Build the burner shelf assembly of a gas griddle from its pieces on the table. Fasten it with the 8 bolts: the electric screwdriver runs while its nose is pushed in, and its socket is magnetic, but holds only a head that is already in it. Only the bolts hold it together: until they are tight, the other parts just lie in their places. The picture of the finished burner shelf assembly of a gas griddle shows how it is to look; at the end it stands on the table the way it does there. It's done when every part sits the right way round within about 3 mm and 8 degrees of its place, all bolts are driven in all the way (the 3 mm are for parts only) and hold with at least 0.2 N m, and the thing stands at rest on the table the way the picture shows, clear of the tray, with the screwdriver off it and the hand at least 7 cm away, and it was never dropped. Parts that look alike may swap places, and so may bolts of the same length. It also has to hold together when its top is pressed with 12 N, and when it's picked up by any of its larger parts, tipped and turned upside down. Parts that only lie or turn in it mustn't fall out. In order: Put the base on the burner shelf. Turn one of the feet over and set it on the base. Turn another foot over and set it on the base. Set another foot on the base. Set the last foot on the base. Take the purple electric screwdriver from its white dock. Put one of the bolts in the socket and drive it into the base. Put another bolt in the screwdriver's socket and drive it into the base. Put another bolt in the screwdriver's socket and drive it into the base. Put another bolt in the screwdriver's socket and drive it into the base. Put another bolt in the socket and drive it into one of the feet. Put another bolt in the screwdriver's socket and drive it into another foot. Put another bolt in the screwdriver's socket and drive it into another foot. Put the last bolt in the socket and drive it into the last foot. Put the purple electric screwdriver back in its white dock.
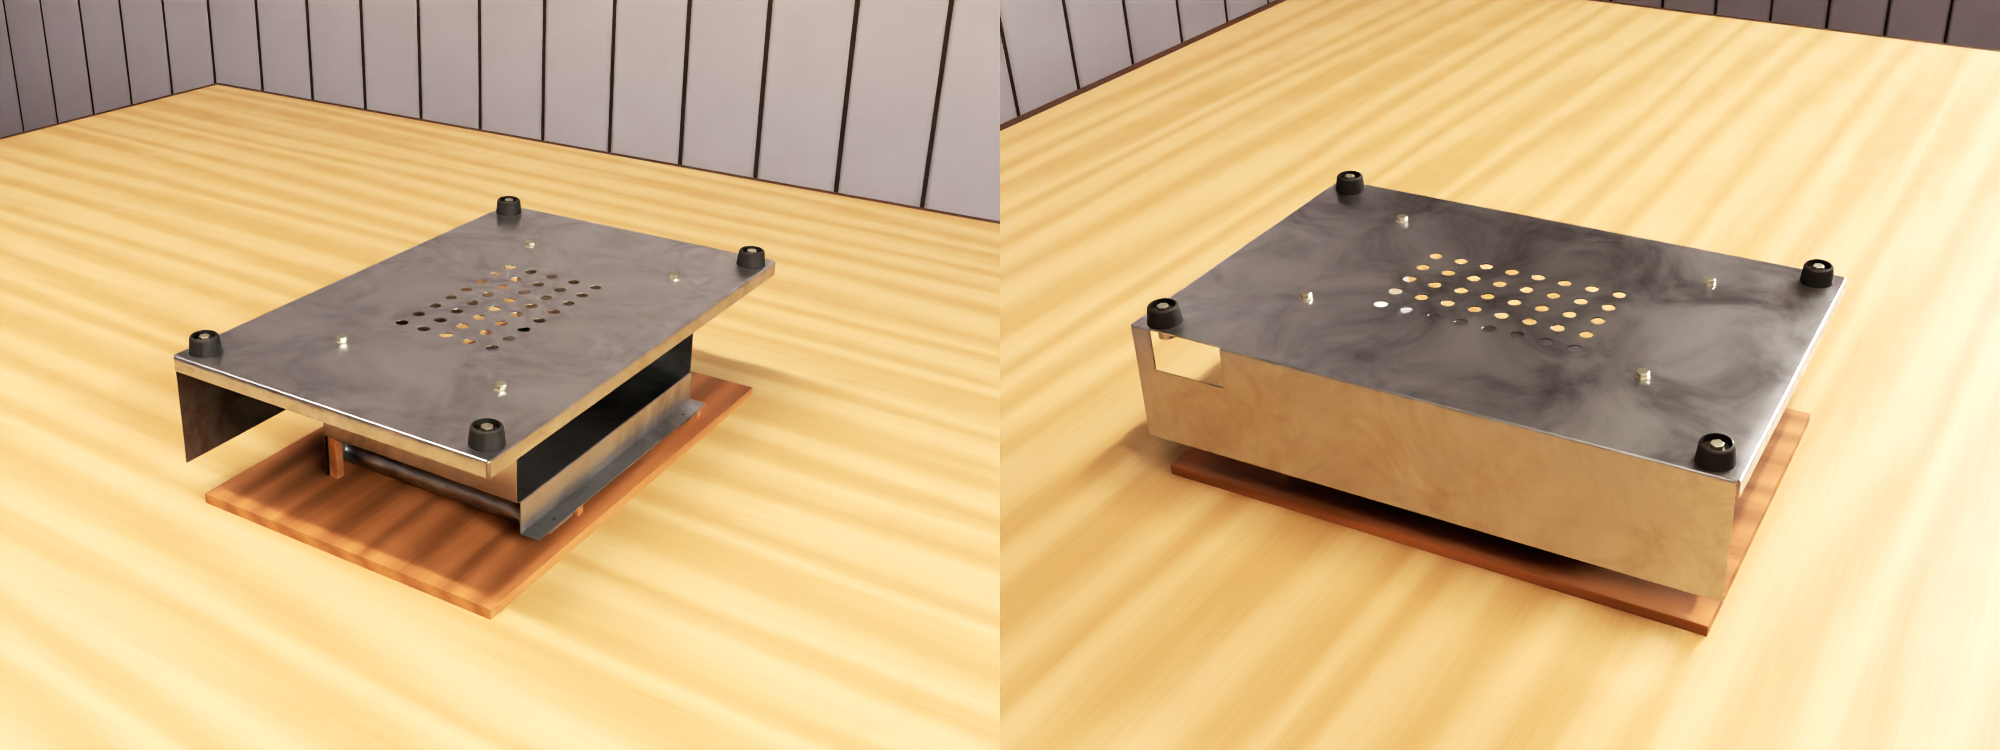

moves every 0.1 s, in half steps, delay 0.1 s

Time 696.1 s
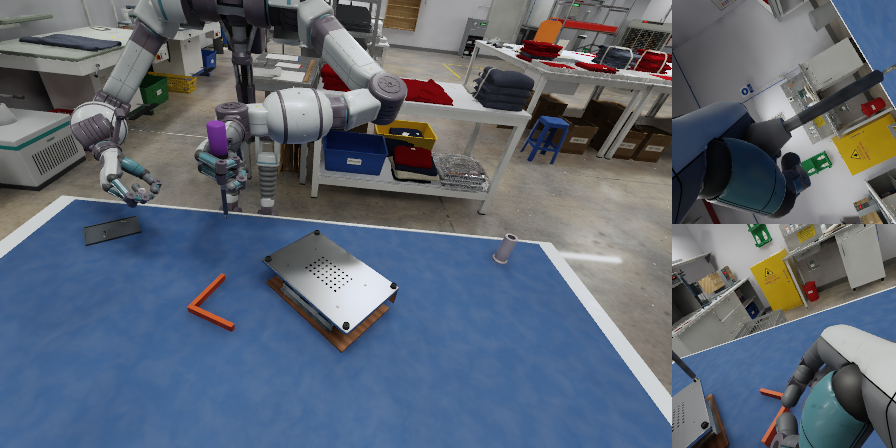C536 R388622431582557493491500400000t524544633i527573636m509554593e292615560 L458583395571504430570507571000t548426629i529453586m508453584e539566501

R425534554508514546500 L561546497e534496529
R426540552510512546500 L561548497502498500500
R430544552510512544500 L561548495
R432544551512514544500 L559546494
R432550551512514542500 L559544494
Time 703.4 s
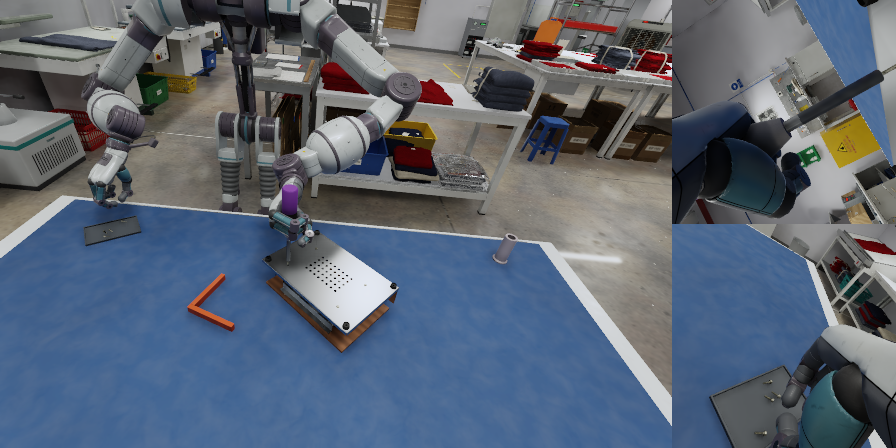C536 R339655464499600500460499408000t524544633i527573636m509554593e278608580 L494614393572504431569507572000t548426629i529453586m508453584e553567518

hold
Lm500490488
L498500500
L496502501
L496504501
Lm500490489
L500502500
L500502500
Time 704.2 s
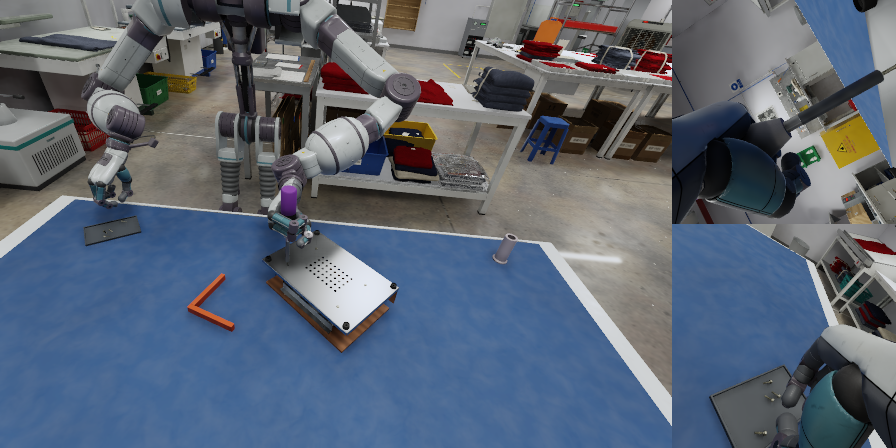C536 R339655464499600500460499408000t524544633i527573636m509554593e278608580 L493615393572504431569507572000t548426629i529453586m508453583e553568518

Li502490485
L498500500
hold
hold
L500500502
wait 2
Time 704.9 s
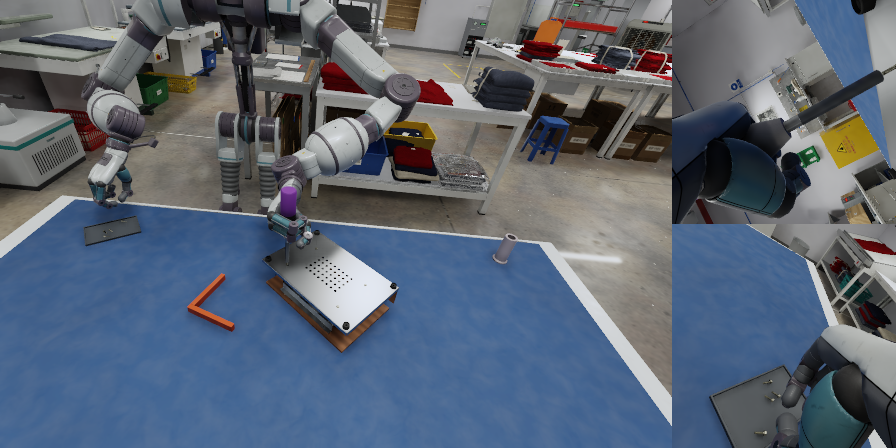C536 R339655464499600500460499408000t524544633i527573636m509554593e278608580 L493615393572504431569507572000t548426629i529453586m507453583e553568518

R500500500
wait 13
Lm501489489
hold
hold
L500498500
L500496500
hold
L502494498m500489489
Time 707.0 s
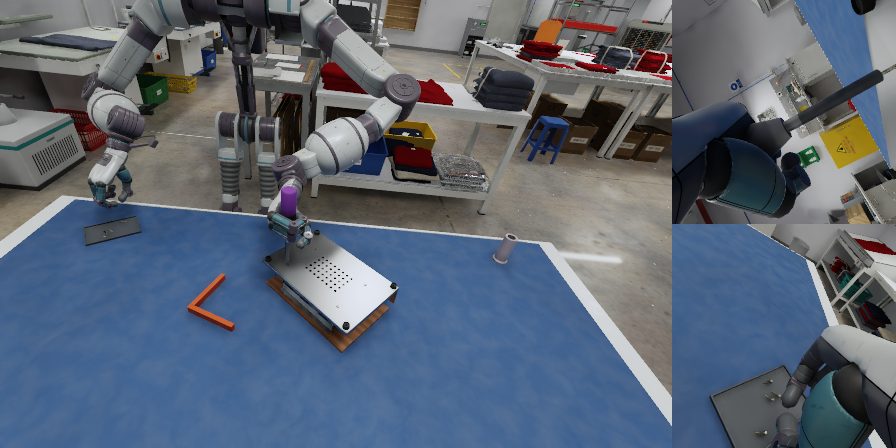C536 R339655464499600500460499408000t524544633i527573636m509554593e278608580 L493615393572504431569507572000t548426629i529453586m508453584e553568518

L504494499i501490485e503490496
L504496499
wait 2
L500500500
hold
L500502500
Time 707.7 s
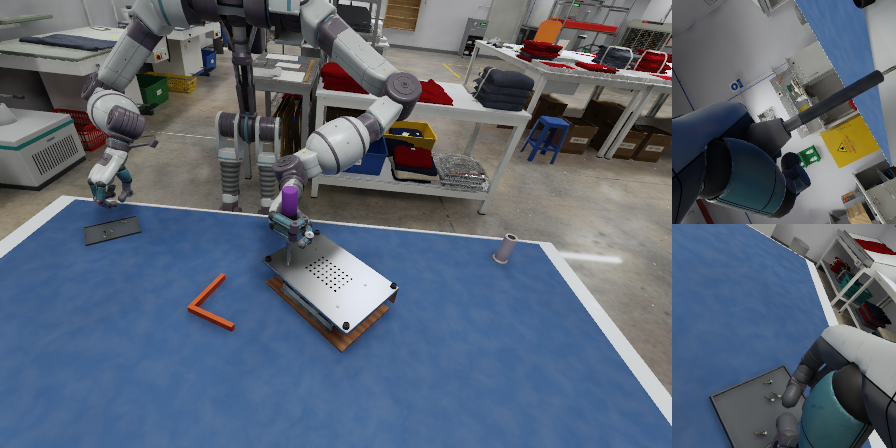C536 R339655464499600500460499408000t524544633i527573636m509554593e278608580 L494615392572504431569507572000t548426629i529453586m508453584e553567518

L500502500
L500502500
L500502502i502491485
hold
hold
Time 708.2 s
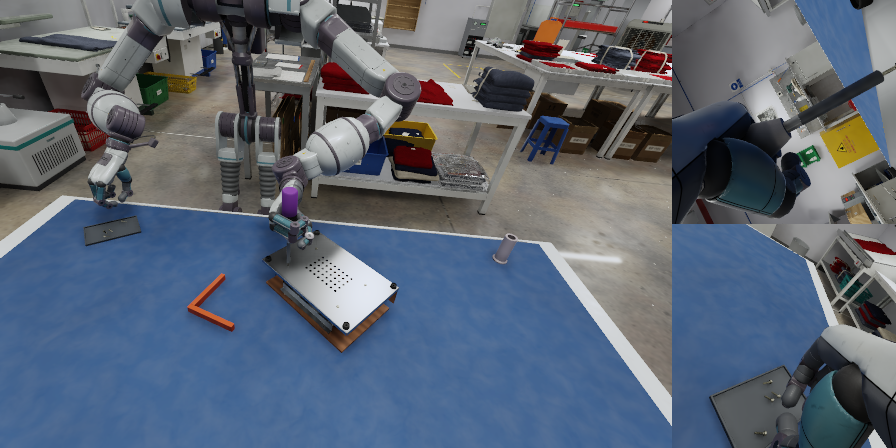C536 R339655464499600500460499408000t524544633i527573636m509554593e278608580 L494615392572504431569507572000t548426629i529453586m508453584e553567518

hold
hold
hold
Lm500490489
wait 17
L500500500
L500502500
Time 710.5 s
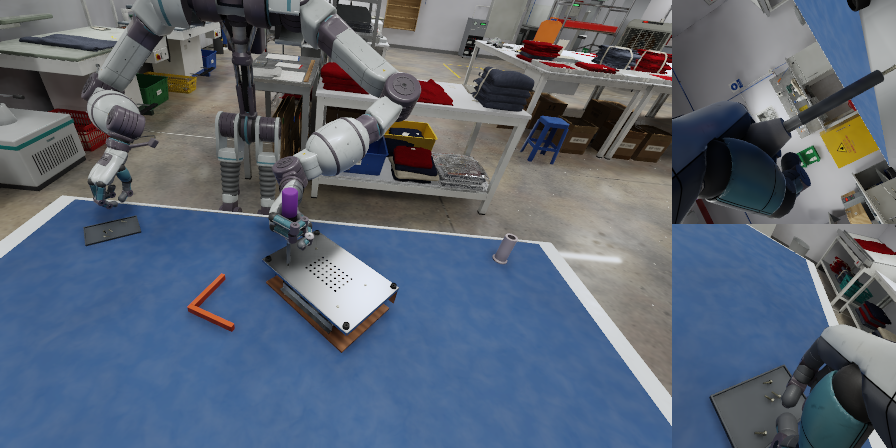C536 R339655464499600500460499408000t524544633i527573636m509554593e278608580 L494616392572504431569507572000t548426629i529453586m508453584e553568518

L500502500
L500502500
L500502500
L500502502
L500502500
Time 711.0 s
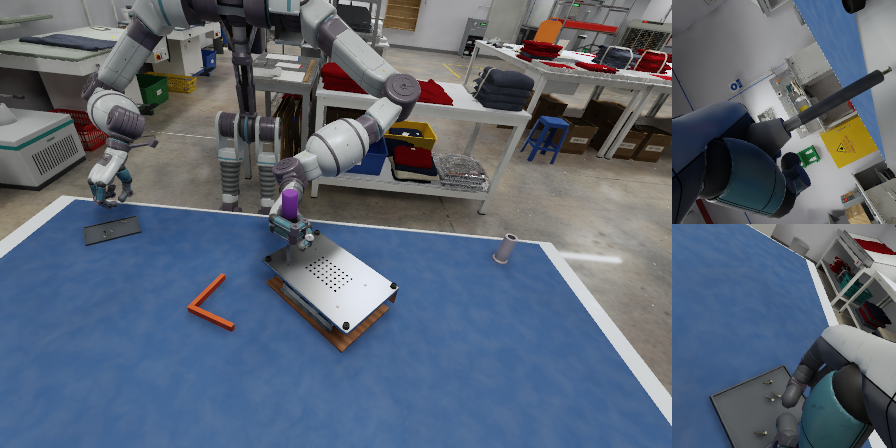C536 R339655464499600500460499408000t524544633i527573636m509554593e278608580 L494617392572504431569507572000t548426629i529453586m508453584e553568518

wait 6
L500500502
hold
L498500500
L498500498
L501498496m501490489
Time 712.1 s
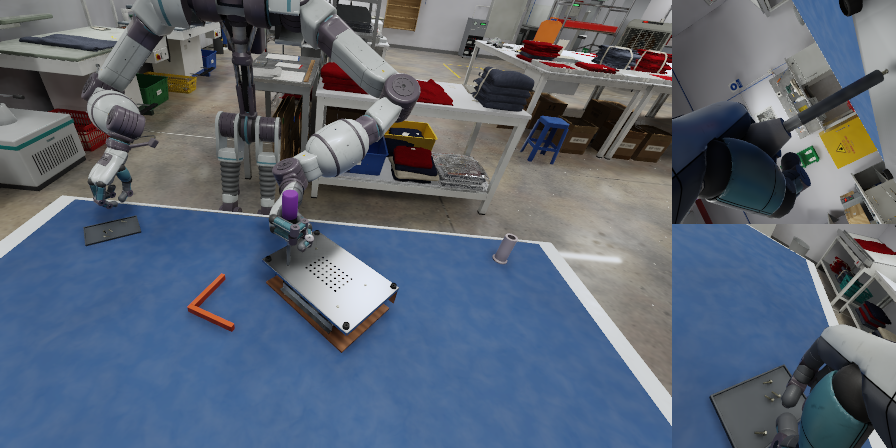C536 R339655464499600500460499408000t524544633i527573636m509554593e278608580 L494617392572504431569507572000t548426629i529453586m507453584e553568518

hold
L504498499
L504500501
L502500502
L499500504
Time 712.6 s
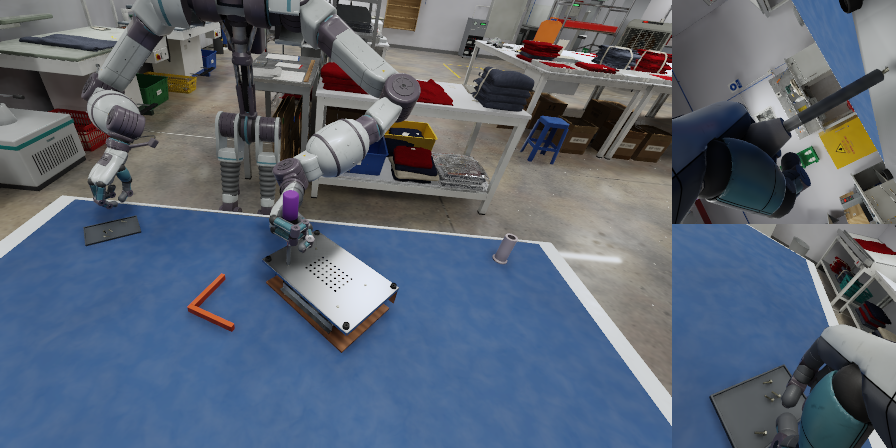C536 R339655464499600500460499408000t524544633i527573636m509554593e278608580 L495617392572505431569507572000t548426629i529453585m508453584e553568518

L498500502
hold
L496498497m500490489
hold
L501500496
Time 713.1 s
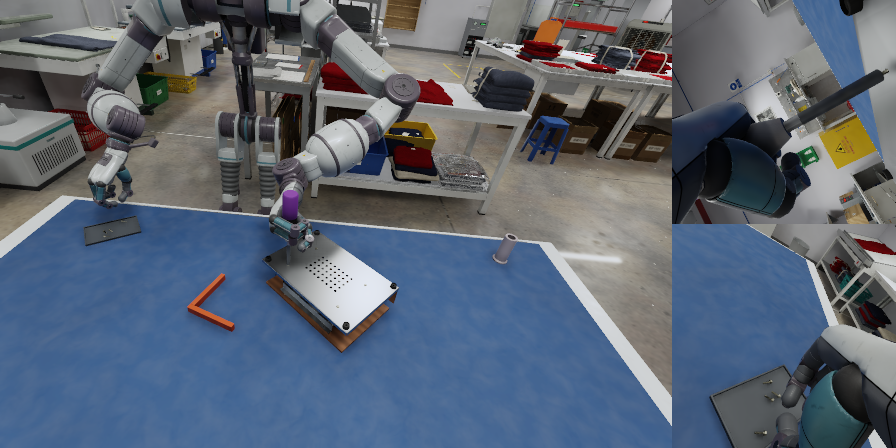C536 R339655464499600500460499408000t524544633i527573636m509554593e278608580 L494617392572505431569507572000t548426629i529453586m508453584e553568518

hold
L502500500
hold
L500500502
hold
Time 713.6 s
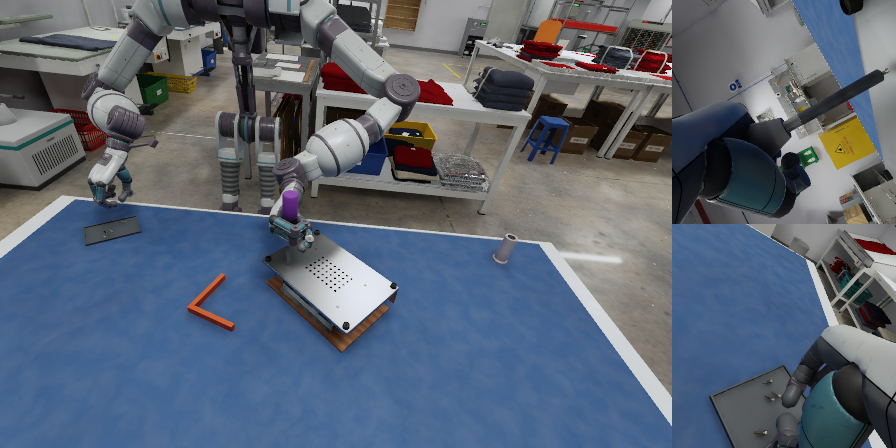C536 R339655464499600500460499408000t524544633i527573636m509554593e278608580 L494617392572505431569506572000t548426629i529453585m508453584e553568518

hold
hold
hold
hold
Li502490485
hold
hold
Lm500490488
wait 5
Lm500490489
hold
hold
hold
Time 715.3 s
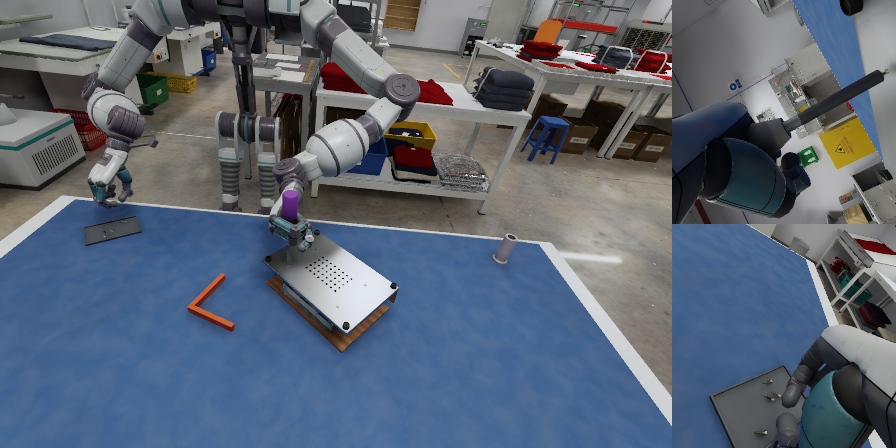C536 R339655464499600500460499408000t524544633i527573636m509554593e278608580 L494617392572505431569507572000t548426629i529453585m507453583e553568518

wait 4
L502498500
hold
hold
L500498502
hold
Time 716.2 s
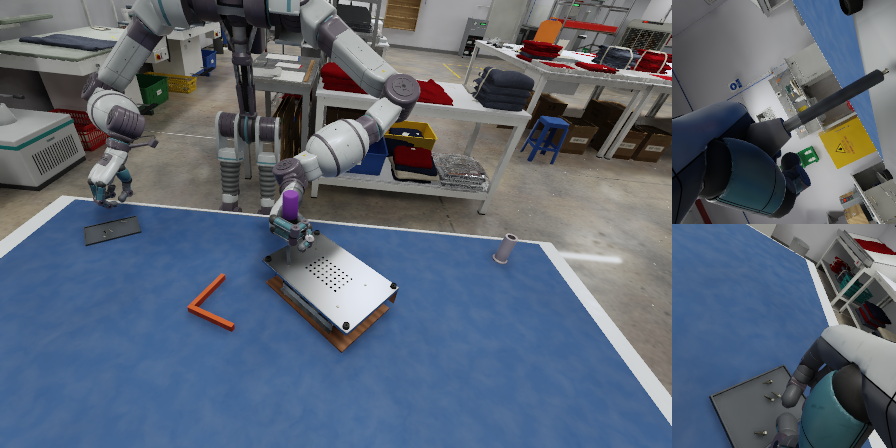C536 R339655464499600500460499408000t524544633i527573636m509554593e278608580 L494617392572505431569507572000t548426629i529453585m507453583e553568518

L498498500m501490489
L498498498
L500498498
L502500498
hold
hold
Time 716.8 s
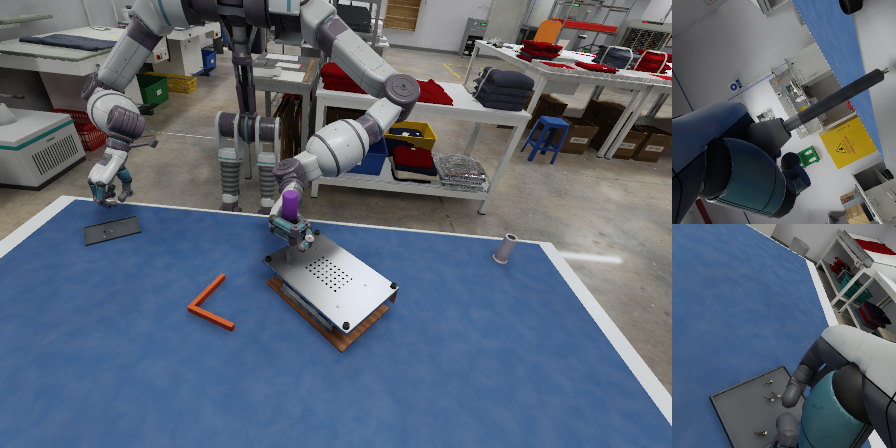C536 R339655464499600500460499408000t524544633i527573636m509554593e278608580 L494617392572504431569507572000t548426629i529453585m508453584e553569518

L504500501
L502498502m500490489
hold
L498498502
L496500499
L496500497
